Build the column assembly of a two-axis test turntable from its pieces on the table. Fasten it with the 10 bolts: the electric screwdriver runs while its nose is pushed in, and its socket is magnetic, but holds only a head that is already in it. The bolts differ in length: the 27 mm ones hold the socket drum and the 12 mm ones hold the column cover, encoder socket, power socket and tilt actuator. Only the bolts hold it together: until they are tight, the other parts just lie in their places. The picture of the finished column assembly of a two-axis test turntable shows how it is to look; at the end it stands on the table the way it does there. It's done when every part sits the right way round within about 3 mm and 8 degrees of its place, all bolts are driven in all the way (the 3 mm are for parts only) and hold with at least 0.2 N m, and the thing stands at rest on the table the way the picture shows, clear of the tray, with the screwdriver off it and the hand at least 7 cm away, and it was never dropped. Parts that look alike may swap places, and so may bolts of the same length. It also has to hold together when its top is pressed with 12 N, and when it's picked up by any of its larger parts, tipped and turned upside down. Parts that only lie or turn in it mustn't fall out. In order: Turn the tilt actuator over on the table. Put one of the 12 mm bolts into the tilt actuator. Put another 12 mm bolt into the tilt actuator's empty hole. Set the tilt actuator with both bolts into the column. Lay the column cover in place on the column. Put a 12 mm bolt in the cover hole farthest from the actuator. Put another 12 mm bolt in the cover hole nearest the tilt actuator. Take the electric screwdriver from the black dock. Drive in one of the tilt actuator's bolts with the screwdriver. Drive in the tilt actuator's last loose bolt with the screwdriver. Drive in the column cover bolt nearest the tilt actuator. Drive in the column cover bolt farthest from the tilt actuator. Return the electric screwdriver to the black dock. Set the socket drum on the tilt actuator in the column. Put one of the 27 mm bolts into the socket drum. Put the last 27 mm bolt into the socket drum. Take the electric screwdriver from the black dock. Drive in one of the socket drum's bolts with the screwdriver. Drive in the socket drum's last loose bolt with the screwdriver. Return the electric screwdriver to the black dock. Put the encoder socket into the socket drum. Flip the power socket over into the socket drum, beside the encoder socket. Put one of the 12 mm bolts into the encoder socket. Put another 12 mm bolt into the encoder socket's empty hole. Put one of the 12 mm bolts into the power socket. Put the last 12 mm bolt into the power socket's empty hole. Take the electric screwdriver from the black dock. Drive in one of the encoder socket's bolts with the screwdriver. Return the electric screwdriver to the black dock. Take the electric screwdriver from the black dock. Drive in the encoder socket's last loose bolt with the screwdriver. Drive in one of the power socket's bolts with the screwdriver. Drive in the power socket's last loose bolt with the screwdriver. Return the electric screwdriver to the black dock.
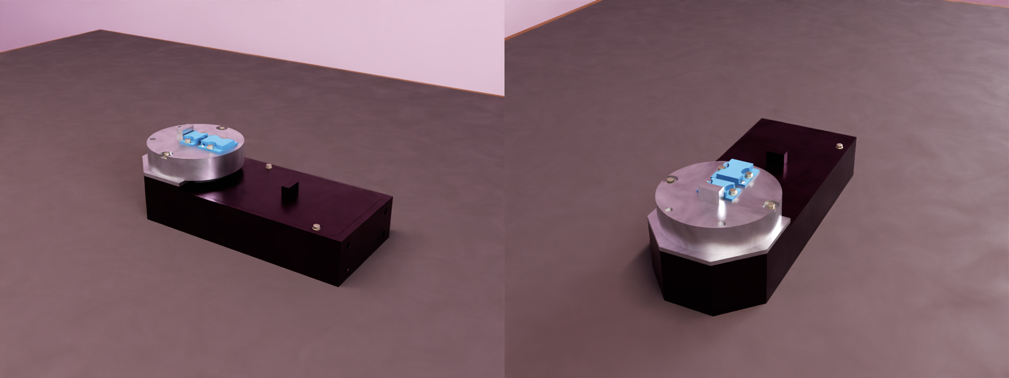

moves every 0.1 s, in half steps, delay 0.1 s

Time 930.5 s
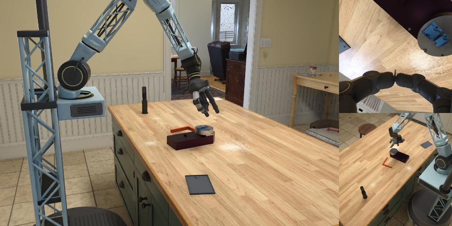C515 R545605639526584453550530581000t500487658i530613667m500509660r470613666e468455632

R502528541482504464500e517538588
R502530541481504462500
R502530541481502462500
R500530542481502465500
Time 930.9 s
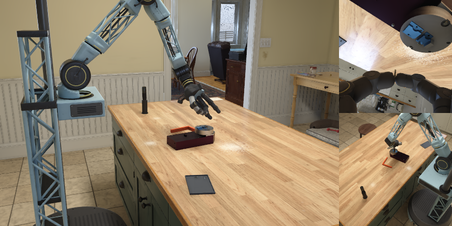C515 R546610647544569442561525576000t500487658i530613667m500509660r470613666e471463651

R499530540482504467500
R500530535483504468500
R499528529486502473500
R500522519489502483500
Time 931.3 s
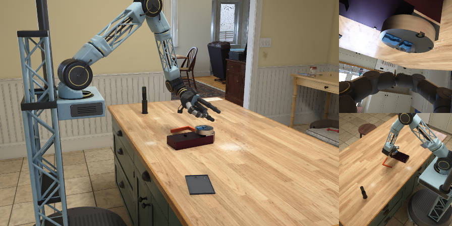C515 R547616656557549434568518571000t500487658i530613667m500509660r470613666e474476670

R501516509494500490500
R502510503497500495500
hold
hold
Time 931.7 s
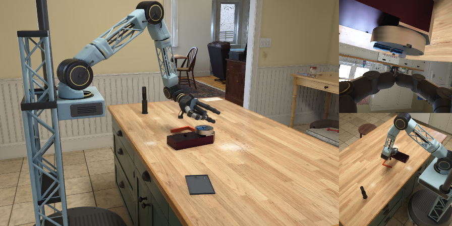C515 R547619659560540431570515570000t500487658i530613667m500509660r470613666e476483678

hold
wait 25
R500504500
R500506500
R500512500
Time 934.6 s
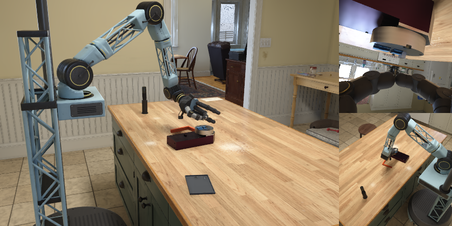C515 R547620659560540431570515570000t500487658i530613667m500509660r470613666e476484678

R499516498
R499520498e513518502
R500520500
R500518500
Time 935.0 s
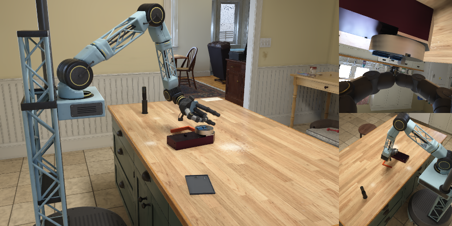C515 R547623659560540431570515570000t500487658i530613667m500509660r470613666e477486679

R499516498
R499512498
R501508497
R502504499
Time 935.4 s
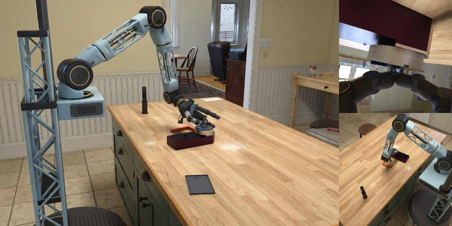C515 R547626658560540431570515570000t500487658i530613667m500509660r470613666e479489680

R500504500
R499504498
R499504498
hold
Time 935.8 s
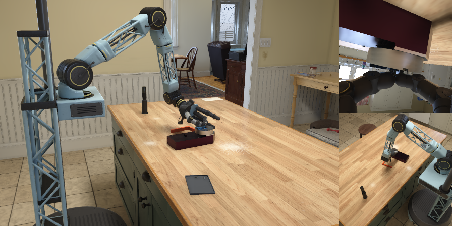C515 R547627658560540431570515570000t500487658i530613667m500509660r470613666e479490680

R500502500
hold
hold
R501500502
hold
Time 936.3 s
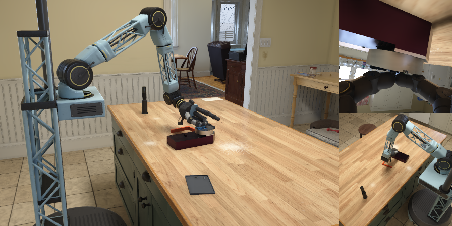C515 R547628658560540431570515570000t500487658i530613667m500509660r470613666e479490680

hold
hold
hold
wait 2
R502500499
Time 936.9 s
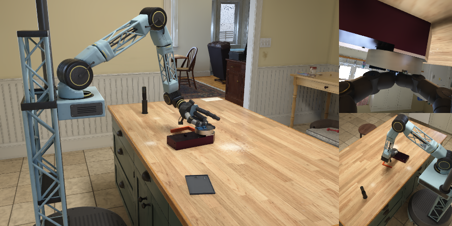C515 R547628658560540431570515570000t500487658i530613667m500509660r470613666e479490680

hold
hold
R499502498m500498499
hold
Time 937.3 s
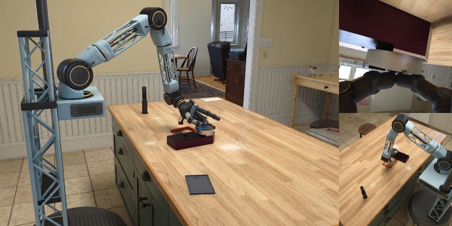C515 R547628658560540431570515570000t500487657i530613667m500509660r470613666e480490680

hold
hold
hold
hold
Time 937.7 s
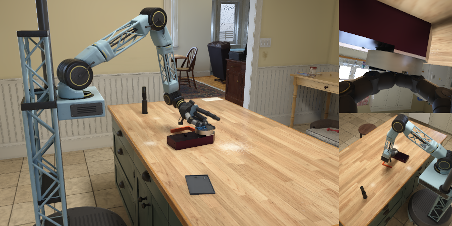C515 R547628658560540431570515570000t500488657i530613667m500508660r470613666e480491680

hold
Rt500501500i500505496
Ri500508493m500500499r500502499
Rt500498500i500509493m500503500r500507495
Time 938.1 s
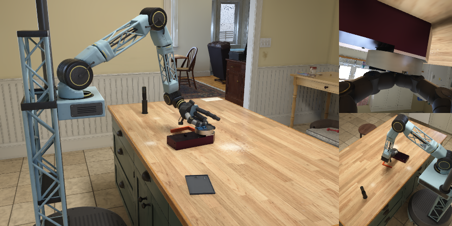C515 R547628658560540431570515570000t500488657i530613666m500508660r470613666e480491680

Rt500497501i500507494m500505501r500510492
Rt500496501i500506495m500505501r500509492
Ri500506495
hold
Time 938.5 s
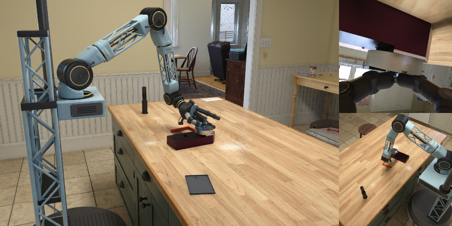C515 R547628658560540431570515570003t500486658i530620661m500512660r470623659e480491680

R500496500i500503497
R500490500
R500482500i500502498
R500476500i500504496
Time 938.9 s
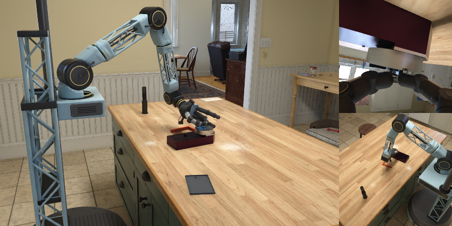C515 R547627658560540431570515570006t500484658i530622660m500513660r470625657e479490680

R500478500
R500482500
hold
hold
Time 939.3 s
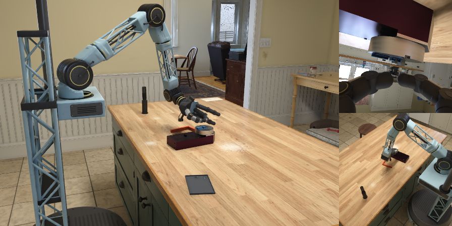C515 R547623658560540431570515570006t500484658i530622659m500513660r470625657e477486679

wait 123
R499498498
R500492493501502502500
R499484484502502503500t500501500
R497476469506504506500
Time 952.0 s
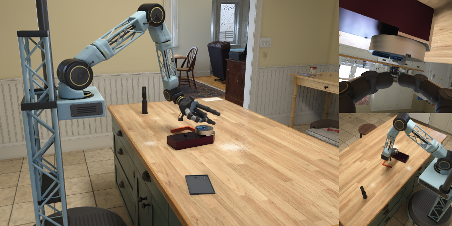C515 R547622658560540431570515569006t500484658i530622659m500513660r470625657e477485678

R495474449511506510500
R494474426516508514500e495438419
R493476408519510519500
R492480404520510521500
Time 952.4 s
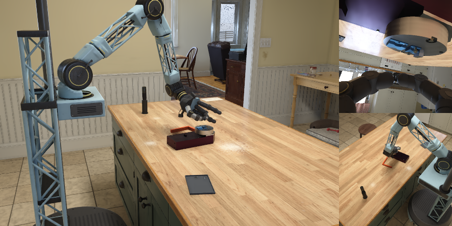C515 R546617648554549431572515568005t500485658i530622659m500513660r470625657e476476667

R492486404522510520500
R493494401523512519500
R495500397525514518500
R495508400527514516500e497470403
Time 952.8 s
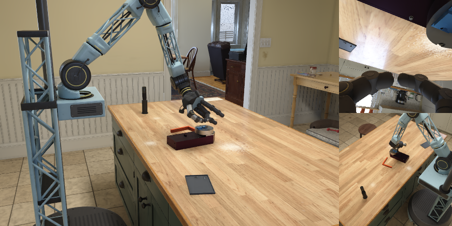C515 R544615627541565436575516565005t500485658i530622659m500513660r470625657e474464648

R494516403527514514500
R494518403527514514500
R492516404526512512500
R494514410527512509500
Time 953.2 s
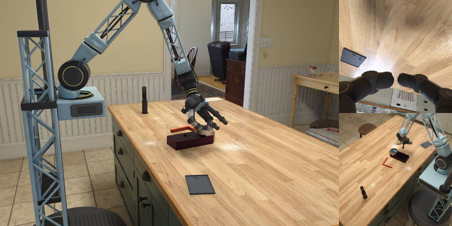C515 R543618607527580447579513560005t500485658i530622659m500513660r470625657e473460629

R494514414526512508500
R495516416525512506500
R493518417523512507500e497504427
R490520419525514506500e500506434
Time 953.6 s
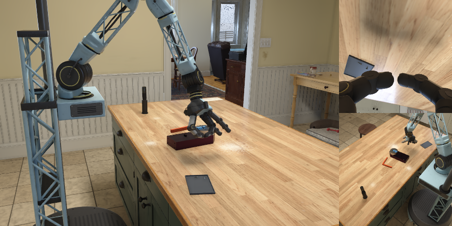C515 R541622589518590460584507554005t500485658i530622659m500513660r470625657e473458611

R490522419525514506500e500510427
R490524415524514504500e498514412
R491532414525514503500e498524402
R494538414526514500500e499532395
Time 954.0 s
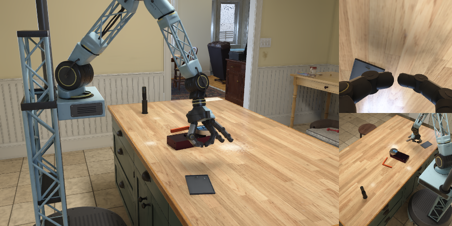C515 R539626571511596474588502547005t500485658i530622659m500513660r470625657e473461596

R494546414526514500500e500540390
R491552414526514500500e498550386
R494552422523514500500
R495548435519512500500
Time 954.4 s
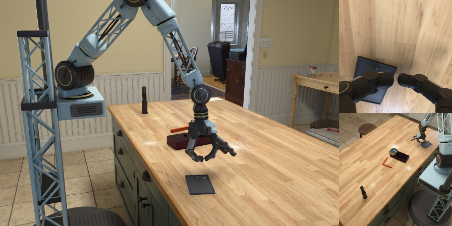C515 R538636554508599491593496537005t500485658i530622659m500513660r470625657e473469574

R497538453513508499500
R498528473509504499500
R498516489
hold
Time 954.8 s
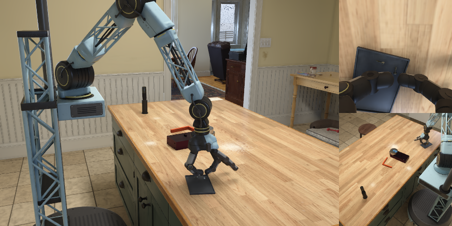C515 R537644543508600501595492530005t500485658i530622659m500513660r470625657e471478557

hold
hold
R499500498
hold
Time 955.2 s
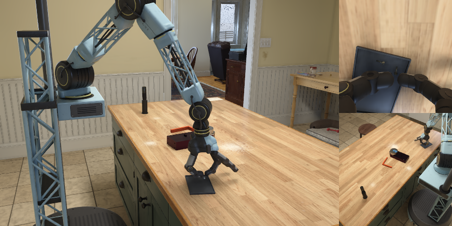C515 R537645543508600502595492530005t500485658i530622659m500513660r470625657e471479556

hold
hold
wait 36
R501502502502502499500
R503508501
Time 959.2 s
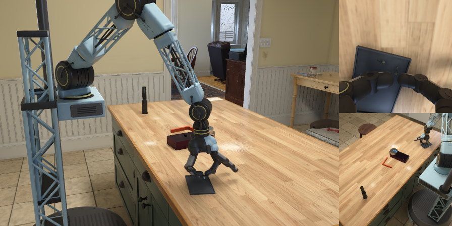C515 R537645543508600502595492530005t500485658i530622659m500513660r470625657e471479556

R502512499500502500500
R502512499
R501510502500502500500
R500508500
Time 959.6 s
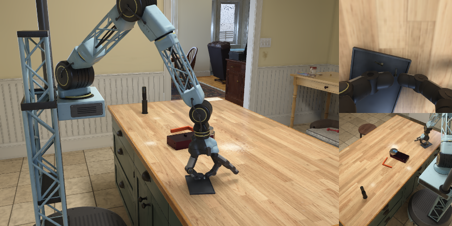C515 R537647543508600502595492529005t500485658i530622659m500513660r470625657e472480555

hold
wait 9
R499500503
hold
hold
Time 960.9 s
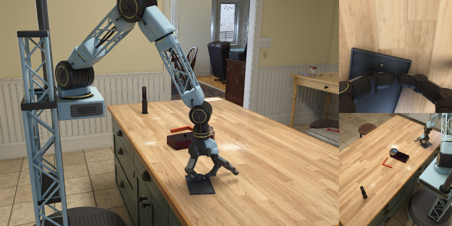C515 R537648543508600502596492528005t500485658i530622659m500513660r470625657e472481555

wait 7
Rt500501500i500503498m500499500
Rt500504500m500495500
Rt500505500
Rm500495500
